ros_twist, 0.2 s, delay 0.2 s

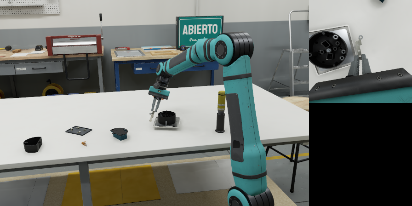R 664 280 71, -16 32 -93, 30 92 26, 9. Camera -814 509 607, 94 -15 -32, -16 -99 -2

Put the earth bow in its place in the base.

twist: {linear: {x: -0.034, y: -0.030, z: 0.086}, angular: {x: -0.08, y: 0.04, z: -0.65}}
gripper: {position: 0.001}
